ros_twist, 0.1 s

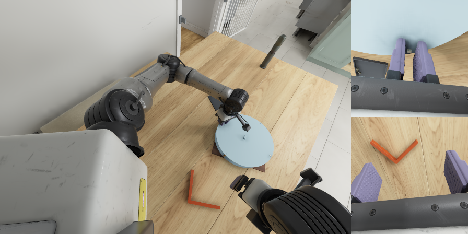R 362 38 274, 13 11 -98, 64 -77 0, 94. L 434 371 63, -1 0 -100, -94 -34 1, 16. Base. Camera 165 66 672, 4 49 -87, 100 -8 0

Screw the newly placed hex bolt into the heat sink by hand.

right_twist: {linear: {x: 0.000, y: 0.000, z: 0.000}, angular: {x: 0.00, y: 0.00, z: 0.00}}
right_gripper: {position: 0.094}
left_twist: {linear: {x: 0.000, y: 0.000, z: 0.000}, angular: {x: 0.00, y: 0.00, z: 0.00}}
left_gripper: {position: 0.000}
cmd_vel: {linear: {x: 0.000, y: 0.000}, angular: {z: 0.00}}
